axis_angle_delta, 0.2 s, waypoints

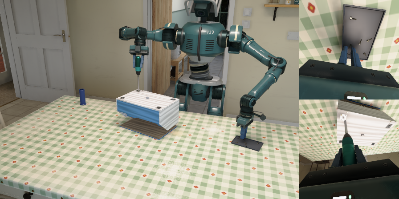R 386 -323 353, 43 6 -90, -14 99 0, 34. L 454 323 26, 0 0 -100, 92 -38 0, 12. Base. Camera 1869 270 757, -88 -31 -36, -33 94 0

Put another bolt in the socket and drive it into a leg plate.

right position: 0.0 0.0 -0.4; rotation: 0.95 -0.30 -0.09 0.1; gripper: 0.1
left position: 0.0 0.0 0.0
base: 0.0 0.0 0.0
